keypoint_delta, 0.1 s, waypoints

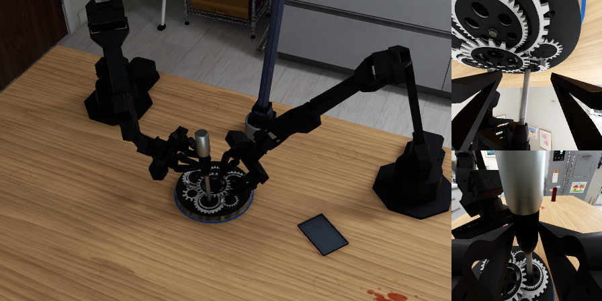R -69 1067 1107, 92 15 -36, -36 -2 -93, 29. L -17 1166 1125, -69 65 -33, 43 0 -90, 66. Camera 1231, -1 68 73, 100 1 0

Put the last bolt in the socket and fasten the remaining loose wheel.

R495502496500494498504497507 L500500500498499504502500496
